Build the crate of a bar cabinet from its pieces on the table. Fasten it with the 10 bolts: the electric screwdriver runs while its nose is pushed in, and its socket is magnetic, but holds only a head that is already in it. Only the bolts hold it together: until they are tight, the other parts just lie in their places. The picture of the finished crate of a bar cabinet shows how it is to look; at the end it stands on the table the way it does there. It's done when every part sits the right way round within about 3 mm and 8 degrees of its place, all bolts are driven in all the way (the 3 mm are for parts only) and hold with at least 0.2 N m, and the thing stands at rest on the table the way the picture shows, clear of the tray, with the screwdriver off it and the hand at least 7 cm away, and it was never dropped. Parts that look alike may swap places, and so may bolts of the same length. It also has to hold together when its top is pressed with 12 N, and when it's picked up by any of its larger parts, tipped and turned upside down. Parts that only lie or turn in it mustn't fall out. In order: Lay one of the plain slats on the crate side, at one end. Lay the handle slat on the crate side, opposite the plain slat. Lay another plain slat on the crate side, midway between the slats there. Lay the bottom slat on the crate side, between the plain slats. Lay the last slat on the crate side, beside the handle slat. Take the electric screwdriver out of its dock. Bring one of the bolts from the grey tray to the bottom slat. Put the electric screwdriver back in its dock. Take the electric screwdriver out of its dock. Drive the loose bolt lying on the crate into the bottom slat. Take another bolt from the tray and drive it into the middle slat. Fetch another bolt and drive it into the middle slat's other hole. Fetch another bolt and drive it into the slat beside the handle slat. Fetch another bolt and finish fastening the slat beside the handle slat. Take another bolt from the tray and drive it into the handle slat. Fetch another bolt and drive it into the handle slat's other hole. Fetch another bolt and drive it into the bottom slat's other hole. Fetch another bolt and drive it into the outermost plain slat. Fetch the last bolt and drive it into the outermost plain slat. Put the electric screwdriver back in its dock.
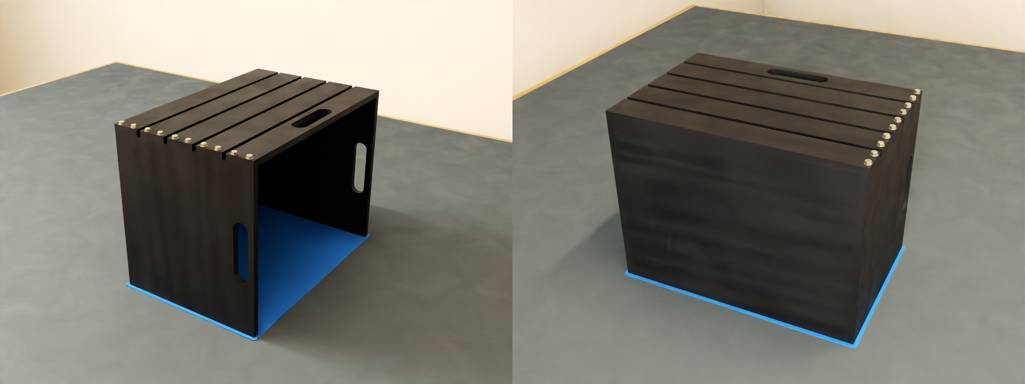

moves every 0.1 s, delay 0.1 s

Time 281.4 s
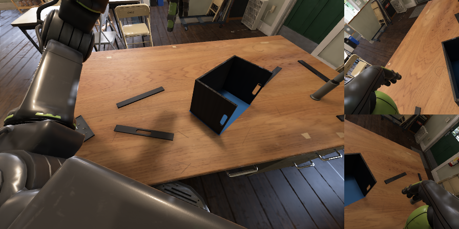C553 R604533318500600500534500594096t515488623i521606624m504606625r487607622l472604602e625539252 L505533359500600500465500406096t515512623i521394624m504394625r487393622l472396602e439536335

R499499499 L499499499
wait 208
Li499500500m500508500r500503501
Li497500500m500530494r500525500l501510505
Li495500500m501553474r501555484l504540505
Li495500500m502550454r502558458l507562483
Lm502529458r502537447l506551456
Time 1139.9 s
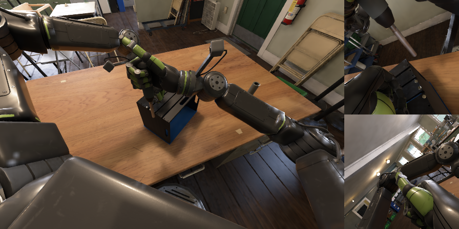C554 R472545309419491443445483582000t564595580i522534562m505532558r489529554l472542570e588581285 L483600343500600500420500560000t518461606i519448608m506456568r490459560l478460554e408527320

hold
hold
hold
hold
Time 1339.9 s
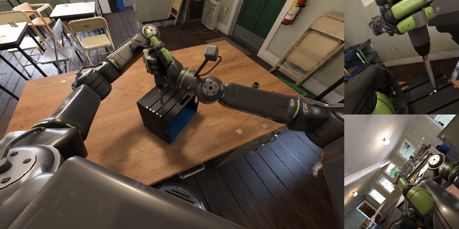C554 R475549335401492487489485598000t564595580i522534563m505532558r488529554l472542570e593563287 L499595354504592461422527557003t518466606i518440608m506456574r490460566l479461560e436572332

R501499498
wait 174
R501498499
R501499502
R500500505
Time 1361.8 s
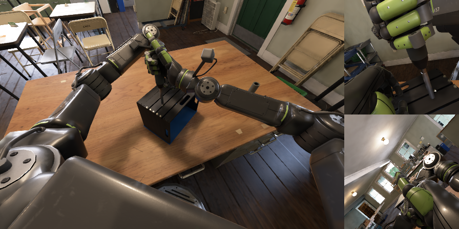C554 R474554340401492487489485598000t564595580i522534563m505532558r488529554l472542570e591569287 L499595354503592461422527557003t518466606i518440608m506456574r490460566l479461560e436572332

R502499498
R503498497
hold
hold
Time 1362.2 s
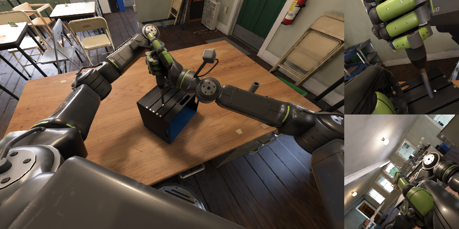C554 R475554340401492488489485598000t564595580i522534563m505532558r488529554l472542570e591569287 L499595354503592461422527557003t518466606i518440608m506456574r490460566l479461560e436572332

R500498498
R500496498
R500494498
R500492498
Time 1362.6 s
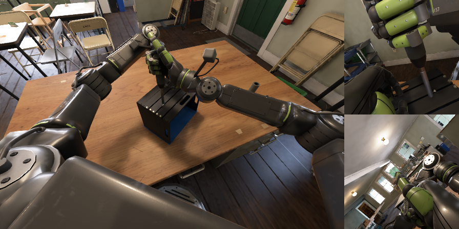C554 R475553339401492487489485598000t564595580i522534563m505532558r488529554l472542570e591569287 L499595354503592461422527557003t518466606i518440608m506456574r490460566l479461560e436572332

R501493498
hold
hold
hold
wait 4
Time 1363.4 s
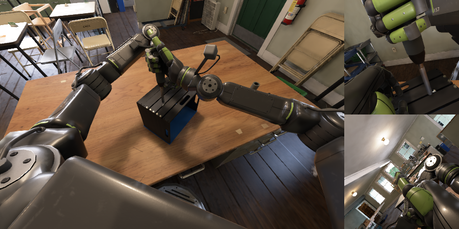C554 R475551339401492487489485598000t564595580i522534563m505532558r488529554l472542570e592567287 L499595354503592461422527557003t518466606i518440608m506456574r490460566l479461560e436572332

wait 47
R502498498
R503499497
R504499496
R503499496
hold
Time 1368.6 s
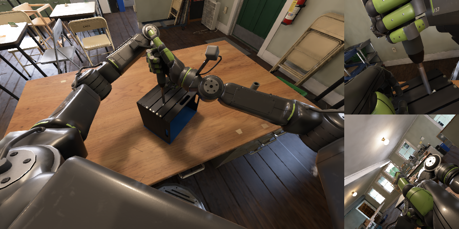C554 R476551339401492487489485598000t564595580i522534563m505532558r488529554l472542570e592567287 L499595354503592461422527557003t518466606i518440608m506456574r490460566l479461560e436572332

R501498498
hold
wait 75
R501500498
R501501498
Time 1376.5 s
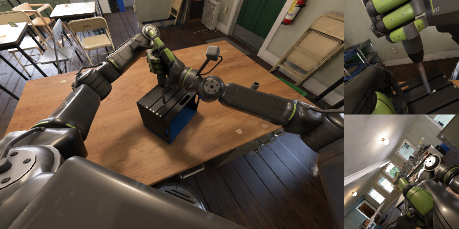C554 R476551339401492487489485598000t564595580i522534563m505532558r488529554l472542570e593567286 L499595354503592461422527557003t518466606i518440608m506456574r490460566l479461560e436572332

R501502498
R501502498
R501502498
R501502498
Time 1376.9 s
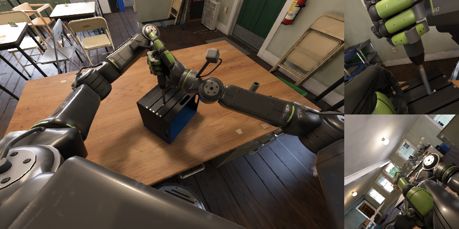C554 R477553338401492487489485598000t564595580i522534563m505532558r488529554l472542570e593568286 L499595354503592461422527557003t518466606i518440608m506456574r490460566l479461560e436572332

hold
R500500499
hold
R500497498
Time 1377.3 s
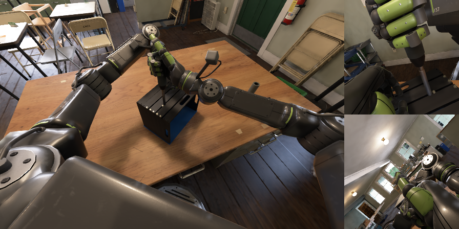C554 R476554339401492487489485598000t564595580i522534563m506532558r488529554l472542570e593569286 L499595354503592461422527557003t518466606i518440608m506456574r490460566l479461560e436572332

R501495498
R501492498
R501491498
R500491498
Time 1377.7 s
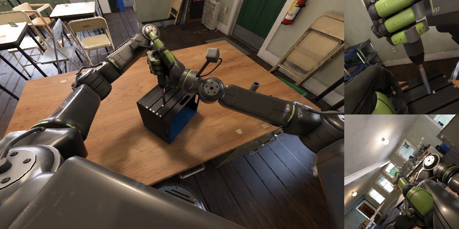C554 R476552338401492488489485598000t564595580i522534563m506532558r488529554l472542570e593568286 L499595354503592461422527557003t518466606i518440608m506456574r490460566l479461560e436572332

R500494498
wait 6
R501498499
hold
hold
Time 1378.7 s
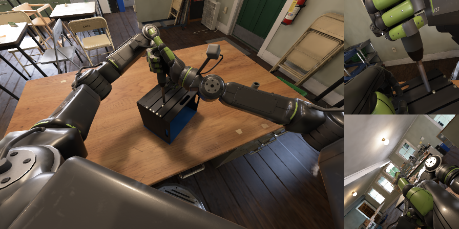C554 R476551339401492487489485598000t564595580i522534563m506532558r488529554l472542570e593566287 L499595354503592461422527557003t518466606i518440608m506456574r490460566l479461560e436572332

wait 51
R500496496501500500500
R500493494501499501500
R500493492501499501500
R500496492501499501500
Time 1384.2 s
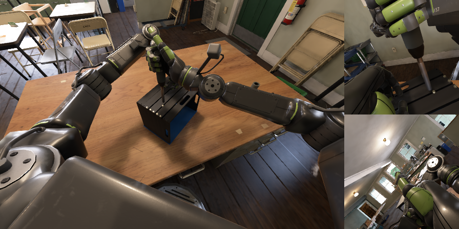C554 R476549337401490487488484598000t564595580i522534563m506532558r488529554l472542570e593566286 L499595354503592461422527557003t518466606i518440608m506456574r490460566l479461560e436572332

R501498493502500501500
R501501495
R501501497
hold
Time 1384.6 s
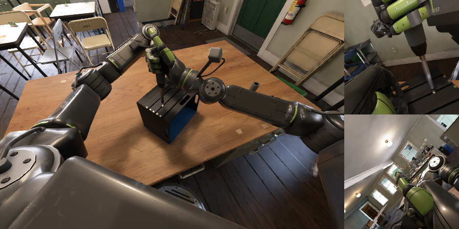C554 R476549335402489486488483598000t564595580i522534563m505532558r488529554l472542570e593568286 L499595354503592461422527557003t518466606i518440608m506456574r490460566l479461560e436572332

hold
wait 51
R501500498
R501503498
R500505498
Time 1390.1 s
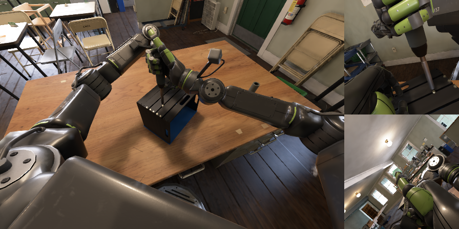C554 R476550335402489486488483598000t564595580i522534563m506532558r488529554l472542570e593568286 L499595354503592461422527557003t518466606i518440608m506456574r490460566l479461560e436572332

R500505498
R500504498
R501503499
R501501499
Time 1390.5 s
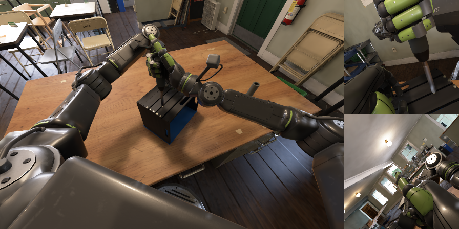C554 R476553335402489486488483598000t564595580i522534563m506532558r488529554l472542570e593571285 L499595354503592461422527557003t518466606i518440608m506456574r490460566l479461560e436572332

R501500498
hold
hold
hold
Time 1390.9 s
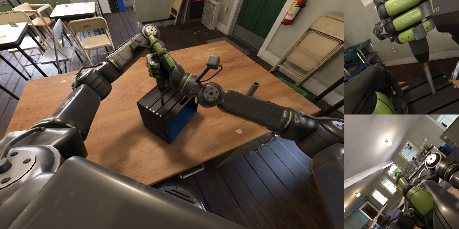C554 R476553335401489486488482598000t564595580i522534563m506532558r489529554l472542570e593572285 L499595354503592461422527557003t518466606i518440608m506456574r490460566l479461560e436572333

hold
hold
hold
hold
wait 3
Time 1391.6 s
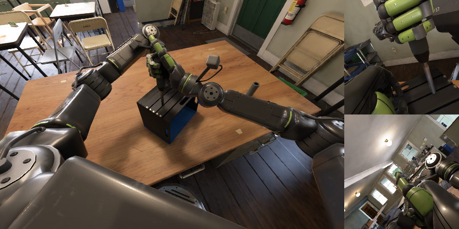C554 R476553335401490486488482598000t564595580i522534563m506532558r489529554l472542570e593572285 L499595354503592461422527557003t518466606i518440608m506456574r490460566l479461560e436572333

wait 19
R501500498
R501501498
R501503498
R501504498499500501500
R501504499
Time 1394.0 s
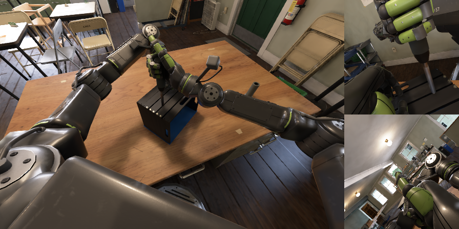C554 R476553335401490486488482598000t564595580i522534563m506532558r489529554l472542570e593572285 L499595354503592461422527557003t518466606i518440608m506456574r490460566l479461560e436572333

R501503499
hold
hold
hold
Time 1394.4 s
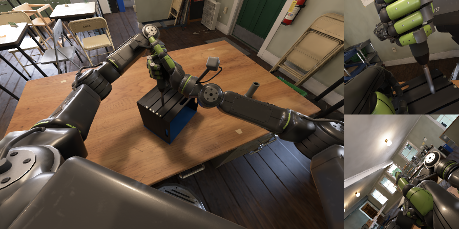C553 R476554335401490486488482598000t564595580i522534563m506532558r489529554l472542570e593573285 L499595354503592461422527557003t518466606i518440608m506456574r490460566l479461560e436572333

hold
hold
hold
hold
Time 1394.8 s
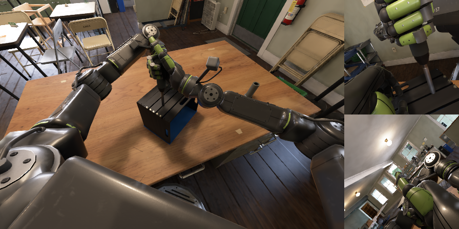C553 R476554335401490486488482598000t564595580i522534563m506532558r489529554l472542570e593573285 L499595354503592461422527557003t518466606i518440608m506456574r490460566l479461560e436572333

R500499498
R500498498
R500499498500500501500
hold
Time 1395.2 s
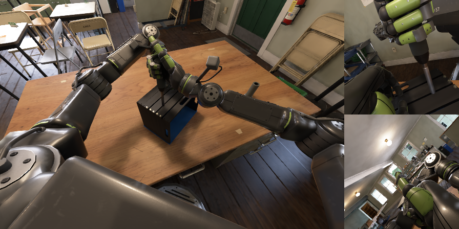C554 R476554335401490486488482598000t564595580i522534563m506532558r489529554l472542570e593572285 L499595354503592461422527557003t518466606i518440608m506456574r490460566l479461560e436572333

hold
hold
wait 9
R500497499
R500494499
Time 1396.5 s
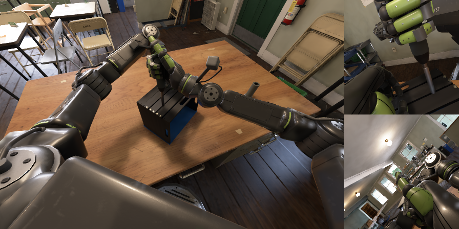C554 R476554335401490486488482598000t564595580i522534563m506532558r489529554l472542570e593573285 L499595354503592461422527557003t518466606i518440608m506456574r490460566l479461560e436572333

R501488496
R501482492500500500500
R502482483
R502485473500499499500
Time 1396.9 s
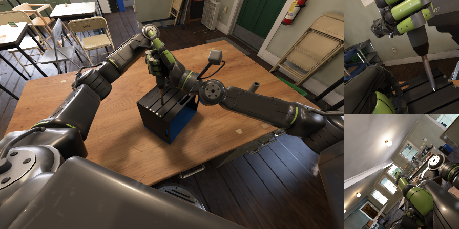C554 R476550334402489486488483598000t564595580i522534563m506532558r488529554l472542570e594567285 L499595354503592461422527557003t518466606i518440608m506456574r490460566l479461560e436572332

R504492468
R504499470
R504503477500500499500
R502504485
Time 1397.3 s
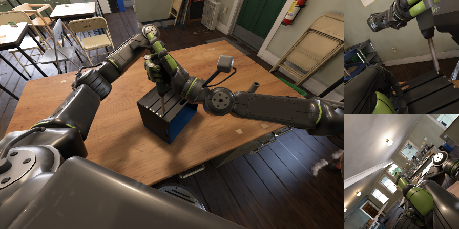C554 R478547322402490486488483598000t564595580i522534563m506532558r489529554l472542570e599558284 L499595354504592461422527557003t518466606i518440608m506456574r490460566l479461560e436572333

R501502493
R500501497
R501499498
hold
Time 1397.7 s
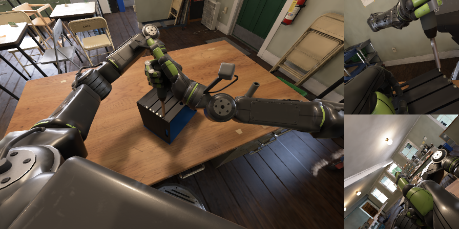C554 R478549319401490486488483598000t564595580i522534563m506532558r489529554l472542570e600557283 L499595354503592461422527557003t518466606i518440608m506456574r490460566l479461560e436572332

hold
hold
hold
hold
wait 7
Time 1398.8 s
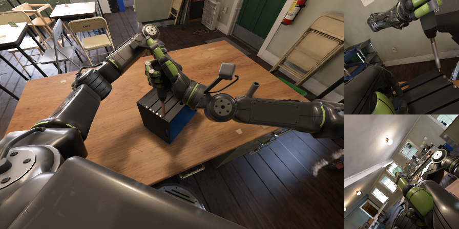C554 R478549319402490486488483598000t564595580i522534563m506532558r488529554l472542570e600558283 L499595354503592461422527557003t518466606i518440608m506456574r490460566l479461560e436572332

hold
hold
hold
hold
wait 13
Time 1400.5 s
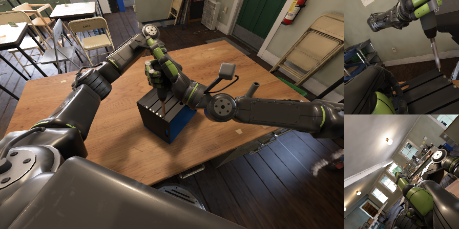C554 R478549319402490486488483598000t564595580i522534563m506532558r488529554l472542570e600558283 L499595354503592461422527557003t518466606i518440608m506456574r490460566l479461560e436572332

hold
hold
hold
hold
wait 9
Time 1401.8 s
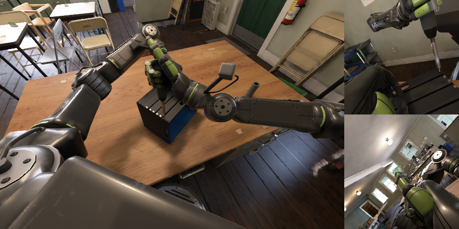C554 R478549319402490486488483598000t564595580i522534563m506532558r488529554l472542570e600558283 L499595354503592461422527557003t518466606i518440608m506456574r490460566l479461560e436572332

hold
hold
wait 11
R500499498
R500500498
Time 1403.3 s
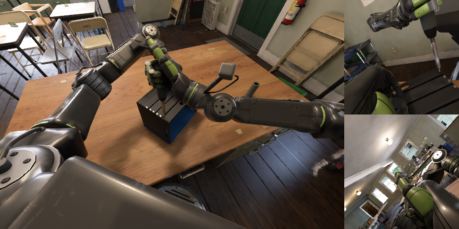C554 R478549319402490486488483598000t564595580i522534563m506532558r488529554l472542570e600558283 L499595354503592461422527557003t518466606i518440608m506456574r490460566l479461560e436572332

R500501498
R501501498
R501502498
R501502498
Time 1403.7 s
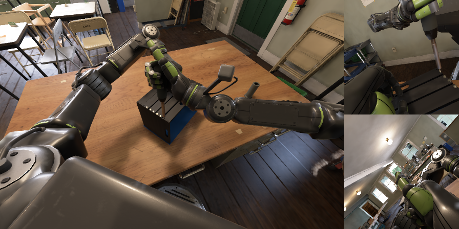C554 R478550319402490486488483598000t564595580i522534563m506532558r488529554l472542570e600558283 L499595354503592461422527557003t518466606i518440608m506456574r490460566l479461560e436572332

hold
R501500499
hold
hold
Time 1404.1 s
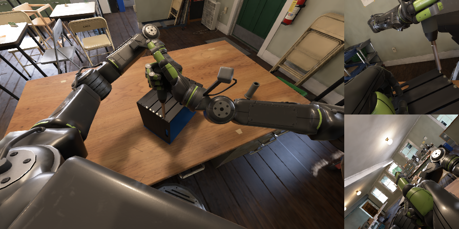C554 R478551319401490486487483598000t564595580i522534563m506532558r488529554l472542570e600559283 L499595354503592461422527557003t518466606i518440608m506456574r490460566l479461560e436572333

hold
hold
hold
R500499498
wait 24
R501500498
R501501498
hold
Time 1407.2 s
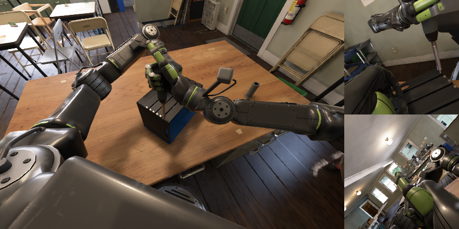C554 R478551319402490486488483598000t564595580i522534563m506532558r488529554l472542570e600560283 L499595354503592461422527557003t518466606i518440608m506456574r490460566l479461560e436572332

R500500499
R500501499
R500501498
hold
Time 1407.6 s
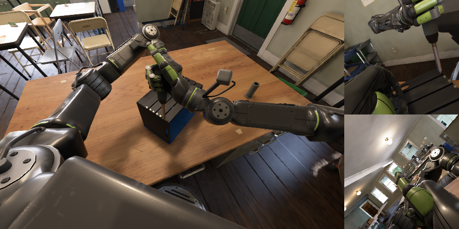C554 R478552319402490486488483598000t564595580i522534563m506532558r488529554l472542570e600561283 L499595354503592461422527557003t518466606i518440608m506456574r490460566l479461560e436572332

R501499498
hold
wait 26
R501500498
R501502498500500500500
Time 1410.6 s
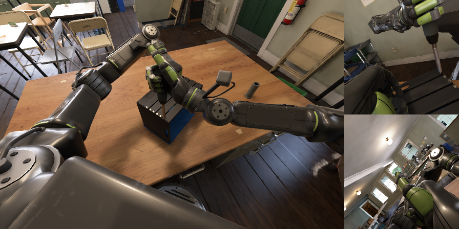C554 R478552319402490486487483598000t564595580i522534563m506532558r488529554l472542570e600561283 L499595354503592461422527557003t518466606i518440608m506456574r490460566l479461560e436572332

R501503498
R502505498499500501500
hold
R501504499
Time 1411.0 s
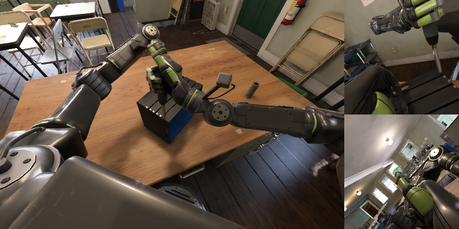C553 R478553319402490486488483598000t564595580i522534563m506532558r489529554l472542570e600563283 L499595354504592461422527557003t518466606i518440608m506456574r490460566l479461560e436572333

R500503499
hold
hold
hold
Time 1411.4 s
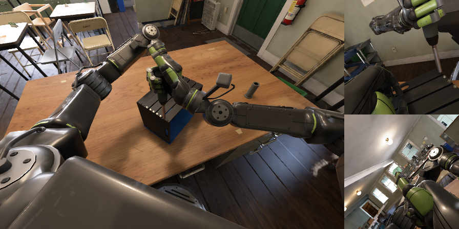C553 R478553319402490486488483598000t564595580i522534563m506532558r489529554l472542570e600563283 L499595354503592461422527557003t518466606i518440608m506456574r490460566l479461560e436572333

hold
hold
hold
hold
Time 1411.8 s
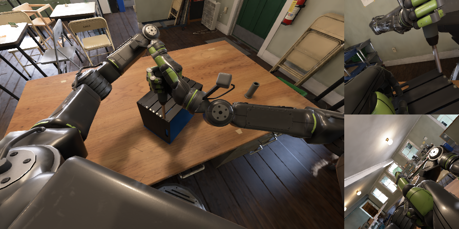C553 R478553319402490486488483598000t564595580i522534563m506532558r489529554l472542570e600563283 L499595354503592461422527557003t518466606i518440608m506456574r490460566l479461560e436572333

R501501498
R500499499499500500500
R500498499
hold
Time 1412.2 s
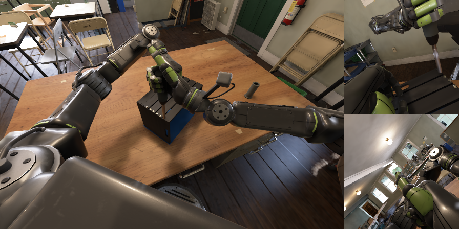C553 R478553319401490486487483598000t564595580i522534563m506532558r489529554l472542570e600562283 L499595354503592461422527557003t518466606i518440608m506456574r490460566l479461560e436572333

hold
hold
hold
hold
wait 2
